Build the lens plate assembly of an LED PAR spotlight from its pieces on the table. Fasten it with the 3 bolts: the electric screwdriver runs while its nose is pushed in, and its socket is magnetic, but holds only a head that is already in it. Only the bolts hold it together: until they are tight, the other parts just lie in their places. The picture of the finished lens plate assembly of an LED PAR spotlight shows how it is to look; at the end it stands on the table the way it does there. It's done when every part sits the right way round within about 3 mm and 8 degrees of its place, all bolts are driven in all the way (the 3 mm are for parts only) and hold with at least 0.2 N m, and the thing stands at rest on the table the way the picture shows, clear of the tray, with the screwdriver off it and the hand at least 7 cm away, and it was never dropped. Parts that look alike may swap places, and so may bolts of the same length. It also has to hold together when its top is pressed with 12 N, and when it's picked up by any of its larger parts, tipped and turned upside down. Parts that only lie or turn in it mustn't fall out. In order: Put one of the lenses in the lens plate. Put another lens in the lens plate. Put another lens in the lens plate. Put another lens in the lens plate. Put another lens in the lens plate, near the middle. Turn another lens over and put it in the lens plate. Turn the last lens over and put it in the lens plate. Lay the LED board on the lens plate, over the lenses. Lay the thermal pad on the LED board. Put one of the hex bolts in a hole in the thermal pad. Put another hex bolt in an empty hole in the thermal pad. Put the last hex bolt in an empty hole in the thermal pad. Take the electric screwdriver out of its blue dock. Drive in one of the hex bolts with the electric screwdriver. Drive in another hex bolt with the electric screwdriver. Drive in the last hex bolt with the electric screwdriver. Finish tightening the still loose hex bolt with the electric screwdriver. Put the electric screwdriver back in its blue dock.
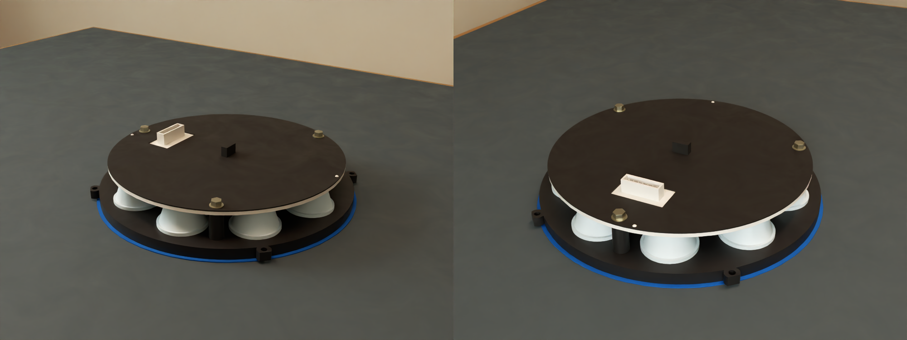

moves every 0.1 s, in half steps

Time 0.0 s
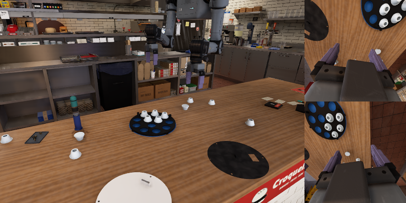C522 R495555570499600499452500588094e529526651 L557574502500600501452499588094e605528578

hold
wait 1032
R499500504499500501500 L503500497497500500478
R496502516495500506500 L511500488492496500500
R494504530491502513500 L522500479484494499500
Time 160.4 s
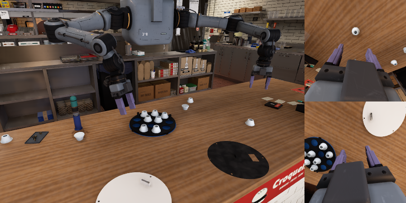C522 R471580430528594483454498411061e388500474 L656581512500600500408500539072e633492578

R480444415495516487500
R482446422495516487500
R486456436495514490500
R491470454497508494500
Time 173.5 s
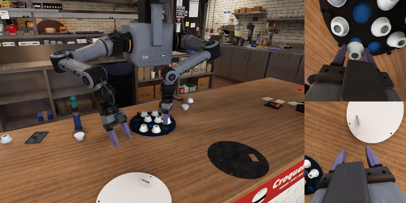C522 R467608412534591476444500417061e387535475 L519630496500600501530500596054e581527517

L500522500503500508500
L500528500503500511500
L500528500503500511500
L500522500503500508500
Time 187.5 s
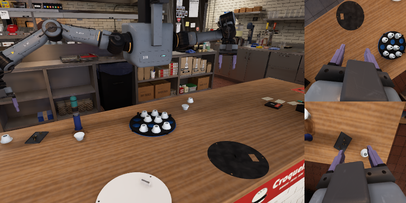C522 R309599462523595479430501428071e362501514 L603549507488587452403500524062e634507607

R423492516524510524500 L526480502497488503500
R444492511524508524500
R462494509521506522500 L501498501
R476498505515506516500
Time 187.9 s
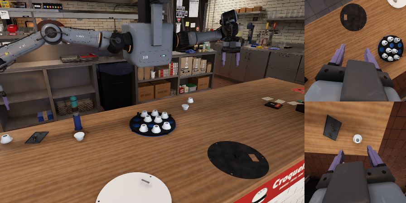C522 R296597465506600494426501433071e365504505 L607547507489586450402499519062e634507609

R486500503509504511500
hold
hold
hold
hold
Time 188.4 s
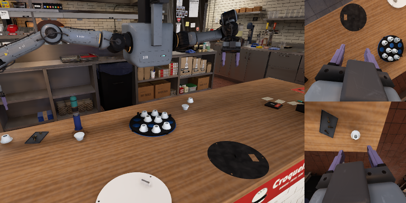C522 R294597465501600498425500434071e366504503 L607546507490586450402499519062e634507609

hold
R500502500 L500502500
R500512500 L500512500
R500526500 L500526500e499520501
R500540500 L500540500e499538501
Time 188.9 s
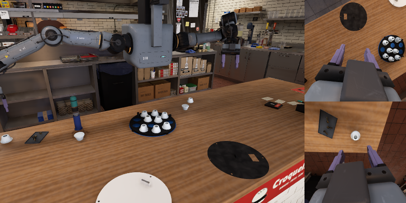C522 R294602465501600498425500434071e365507503 L607551507490586451402499519062e634509609

R500550500e503552500 L501550501e499552499
R500556500e503558500 L501554499e499558499
R500562500e503564500 L501562499e499564499
R500566500e503566500 L500566500e497568500
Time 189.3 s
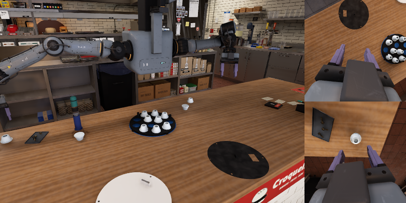C522 R294615465501600498425500434071e365520503 L607564507489586450402499519062e634521609

R499564501e504564501 L499564501e496566502
R500560500e506560500 L500558500e496560502
R500552500e507552501 L500552500e494554500
R500540500e506542503 L500542500e494544500
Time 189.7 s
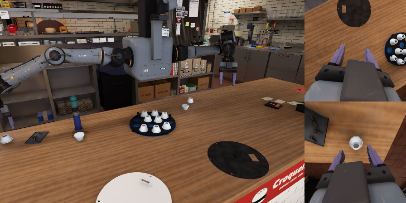C522 R294627465501600498425500434071e365533502 L607576507489586450402499519062e634535609

R500528500e506530503 L500530500e493532502
R500514500 L500514500
R500504500
hold
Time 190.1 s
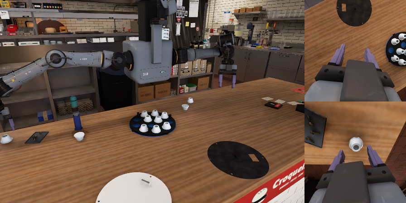C522 R294630465501600498425500434071e365536503 L607579507490586450402499519062e634538609

hold
hold
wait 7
R500506500501500501500
R499520499
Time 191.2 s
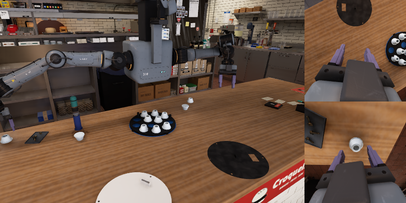C522 R294630465501600499425500434071e365537502 L607579507490586450402499519062e634538609

R497534497
R496542499
R499540499
R500528500
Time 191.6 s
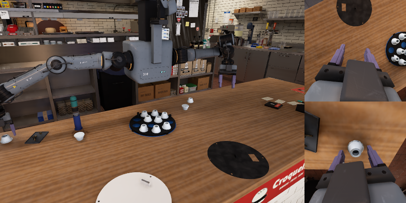C522 R294638465501600499425500434071e365544501 L607579508490586450402499519062e634538609

R499516499
R499510499
R500508500
R500508500
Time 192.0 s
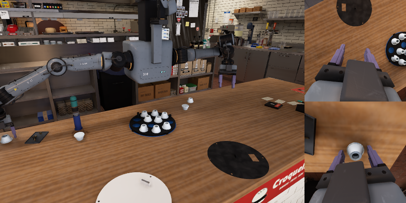C522 R294641464501600499425500434071e365547501 L607579507490586450402499519062e634538609

R500508500
hold
hold
R500500500500498500466
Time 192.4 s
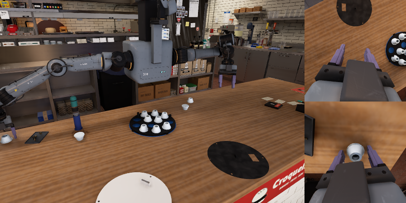C522 R294642464501600499425500434071e365547501 L607579507490586450402499519062e634538609

hold
hold
hold
hold
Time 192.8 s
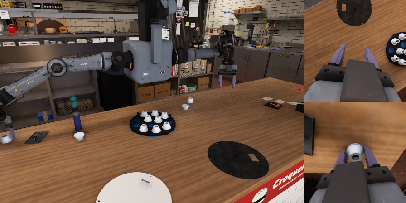C522 R294642464501600499426500433054e365547501 L607579507490586450402499519062e634538609

hold
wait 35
R500498500 L500498500
R500492500 L500492500
R500482500 L500482500e501480499
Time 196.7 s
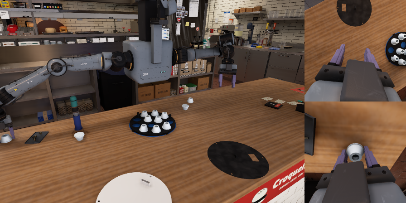C522 R294641465501600499426500433053e365547501 L607578508490586450402499519062e634538609

R500470500 L500472500e500466500
R499460499 L500464500e500458500
R500454500 L500456500e500454500
R500446500 L500446500e500446500
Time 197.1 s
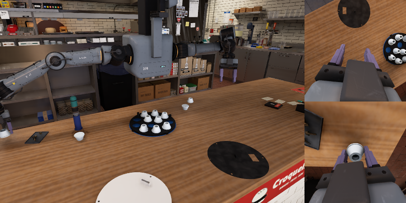C522 R294633465501600499426500433053e365538501 L607570508490586450402499519062e634530609

R500438500e500440500 L499438499e500438500
R501434499e501436499 L499434499e501432499
R500430500e501430499 L500430500e501428499
R500428500 L500428500e503428500
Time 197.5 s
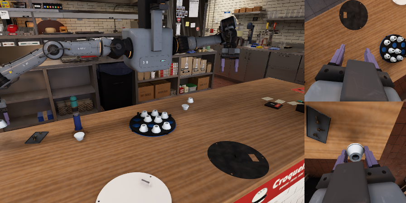C522 R294619464500600499426500433053e365524501 L607555507490586451402499519062e634515609

R500428500e501428499 L500428500e504426498
R500428500 L500430500e506426497
R500432500e500434497 L500434500e508430497
R500436500 L500438500e508434497
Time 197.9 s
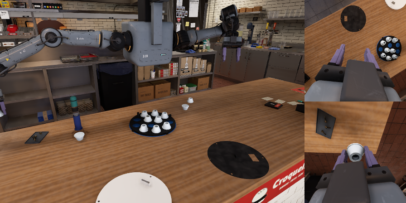C522 R293601464501600499426500433053e366508501 L607538507490586451402499519062e633500609

R500444500e498446496 L500444500e511438497
R500452500 L500452500e511446497
R500462500 L500462500e514454497
R501470499 L501470501e514464497
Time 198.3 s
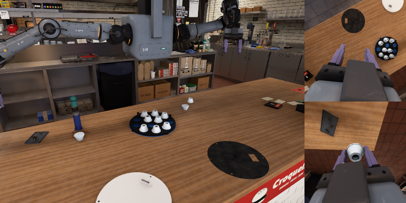C522 R294592464501600499426500433053e366497501 L607528507490586451402499519062e632489609

R500480500 L501480501e513476498
Le511486497
R500498500 Le508494497
Le508498497
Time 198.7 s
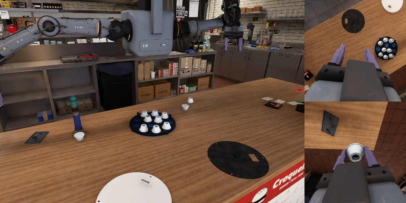C522 R294590464501600499426500433053e366495501 L607527507490586451402499519062e633487609

Re497504500
hold
L499500501
hold
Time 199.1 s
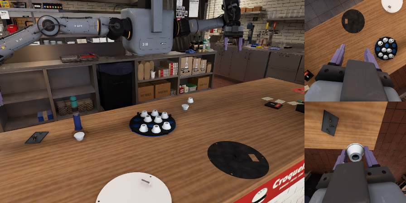C522 R294590464501600499426500433053e365495501 L607527507490586450402499519062e633486609

B495501504
B484502512
B470503522
B458504531
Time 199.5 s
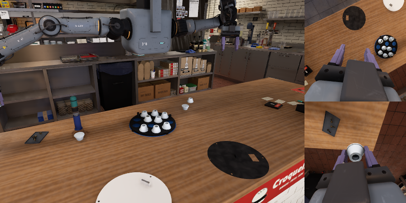C522 R296590463501600499429500430053e366495503 L607526521492586450401499515062e630486620

B448505539
B442506543
B440506544
B443505543
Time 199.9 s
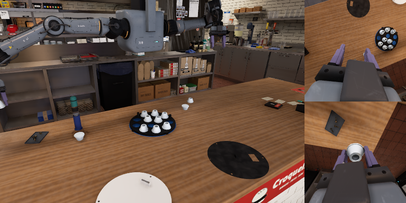C522 R302590463501600499439500421053e366495510 L602526560498586449400499501062e613486660

B449504539
B458504532
B469503523
B483502513
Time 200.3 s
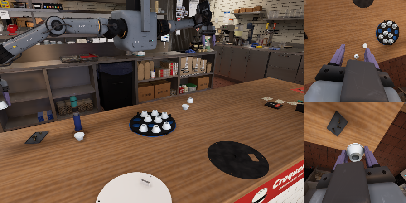C522 R305590462501600499446500416053e365495515 L596527586503586449400499493062e596486689

hold
hold
hold
hold
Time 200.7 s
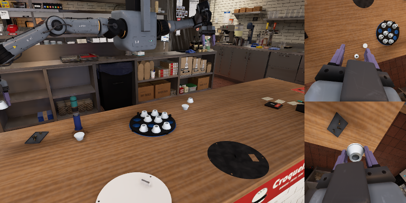C522 R306590461501600499446500416053e365495515 L596526586503586449400499492062e595486691

hold
hold
hold
hold
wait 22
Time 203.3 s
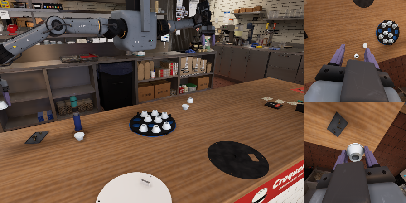C522 R306590461501600499446500416053e365495516 L596526586503586449400499492062e595486691

R508494500497500500500
R525484499490498499500
R547468496483496498500
R571454497474494496500
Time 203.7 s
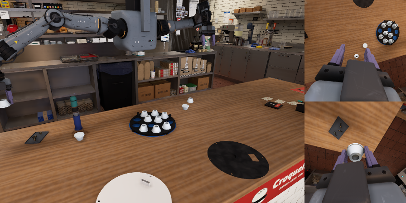C522 R311586461501600492447494415053e364483520 L596526586503586449400499492062e595486691

R586448500473492494500
R591450504477492495500
R595456506481492497500
R598462508481494497500
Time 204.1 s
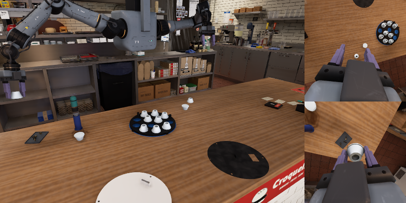C522 R331575462504597474452479415053e362463534 L596526586503586449400499492062e595486691

R598470514483494498500e496454561
R600478515484492499500
R601486517487492499500e496476545
R603494518490494499500
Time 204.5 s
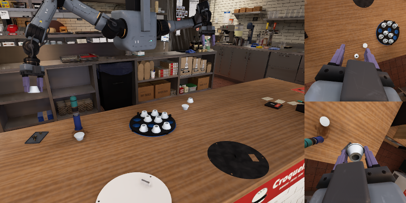C522 R353570465506593463456469416053e361454546 L596526586503586449400499492062e595486691

R603500521494494500500
R603506521496494502500
R603512521497494500500
R599518522499494501500
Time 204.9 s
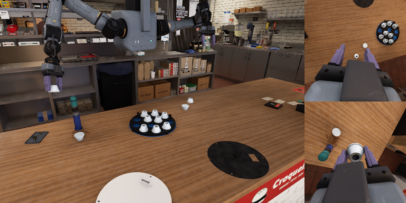C522 R373571469507591460460465415053e362452548 L596526586503586449400499492062e595486691

R596522522501494501500
R596528525503494503500
R595530527504494501500
R593532525506494503500
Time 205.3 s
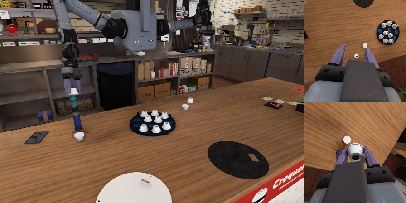C522 R396577475507592461464466413053e362455541 L596526586503586449400499492062e595486691

R590536526507496504500
R589538527509496502500
R589540530509494502500
R589542533509494502500
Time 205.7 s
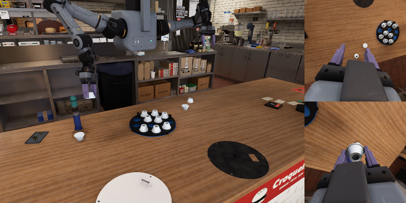C522 R416585481507594467469470410053e364466527 L596526586503586449400499492062e595486691

R589546533511496502500
R586546530513496504500
R585546529513496504500
R582550532511496502500
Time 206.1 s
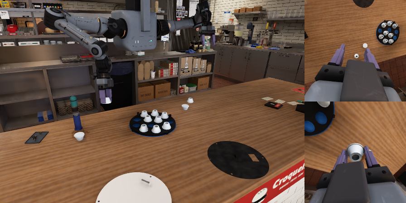C522 R435595488506597476472478406053e369489513 L596526586503586449400499492062e595486691

R582554532511496502500
R585554531513496504500
R586554530516496504500
R584556530516496504500e581598471
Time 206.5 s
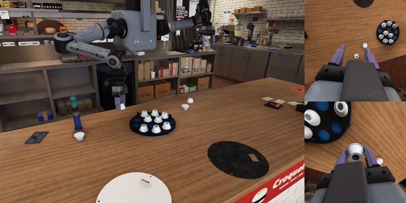C522 R454607495504599486476488404053e381519505 L596526586503586450400499492062e595486691

R579558532516496504500e585566469
R576558529517496502500e586546471
R565560524514496502500e577534478
R547562516507498501500
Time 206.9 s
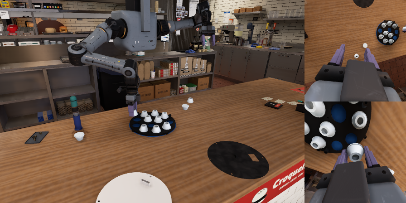C522 R470621501502600498479499402053e399531499 L596526586503586449400499492062e595486691

R529556510504500501500
R510544507503500500500
R501526501
hold
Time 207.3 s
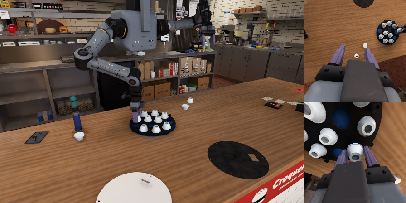C522 R474630503502600500479501402053e404536500 L596526586503586449400499492062e595486691

hold
hold
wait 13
R500502500
R499512501498500496500
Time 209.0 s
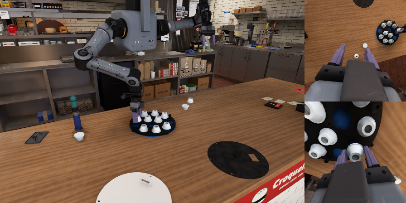C522 R474631503502600500479501402053e404536500 L596526586503586449400499492062e595486691

R499524501495500490500
R497530503495500487500
R499530501497500489500
R500522500497500492500e486496503
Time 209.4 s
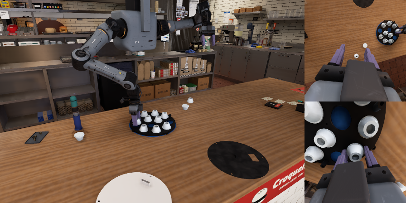C522 R474637503509600498479500402053e400537502 L596526586503586449400499492062e595486691

R500514500
R499506499500500497500
R499506501
R499506501
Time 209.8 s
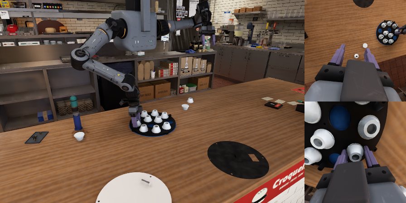C522 R473639503512599497479499402053e399537502 L596526586503586449400499492062e595486691

hold
R499504501
R499504501500500503500
R497504503
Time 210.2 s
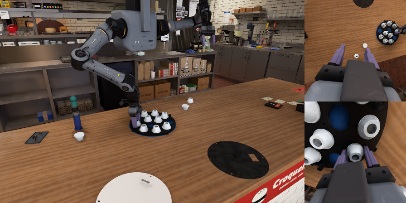C522 R473639503511599497479499402053e399537502 L596526586503586449400499492062e595486691

R497506503500500503500
R497506503502500504500
R497506503502500507500
R497508503503500511500
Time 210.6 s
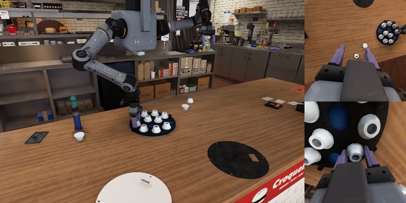C522 R473639503509600497479499402053e400537502 L596526586503586449400499492062e595486691

R497508503503500511500
R499508501502500510500
R500510503502500507514
R500510503500500503508
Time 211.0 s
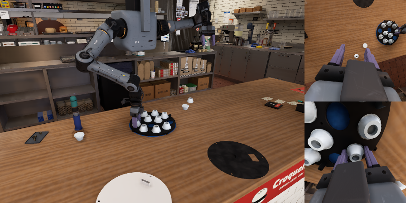C522 R473639503501600499479499402053e405539501 L596526586503586449400499492062e595486691

hold
hold
hold
hold
R499506501
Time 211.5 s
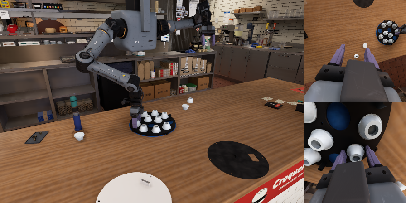C522 R473639503502600500479500402061e405539501 L596526586503586449400499492062e595486691

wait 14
R500506500
R500504500
R503502500500500500500
hold
R503500500500500500476
hold
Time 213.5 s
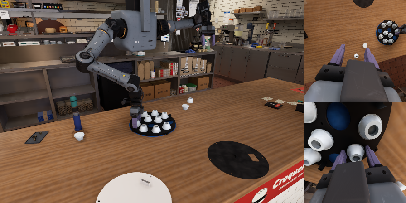C522 R473639503502600500479500402061e405539501 L596526586503586449400499492062e595486691

hold
hold
hold
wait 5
R500498500
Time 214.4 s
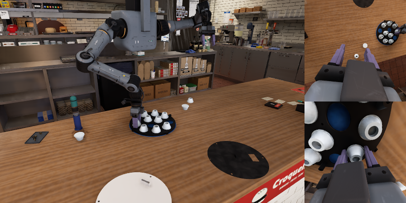C522 R474639503502600500479500402053e405539501 L596526586503586449400499492062e595486691

R500490500
R499486499
R500484497
R499488499
